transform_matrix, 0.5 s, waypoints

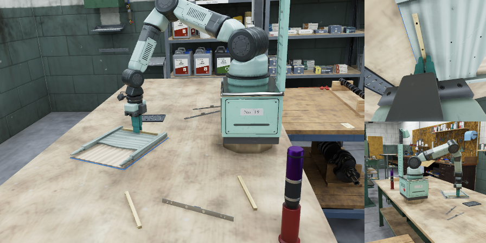R 459 -78 791, 0 0 -100, 35 94 0, 8. Camera 81 1213 1284, 13 -93 -33, -99 -12 -5
matrix: -0.938 0.347 0.004 0.459 0.347 0.938 0.001 -0.078 -0.003 0.002 -1.000 0.791; gripper: 0.008

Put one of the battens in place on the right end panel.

matrix: -0.937 0.349 0.002 0.459 0.349 0.937 0.000 -0.076 -0.002 0.001 -1.000 0.789; gripper: 0.005
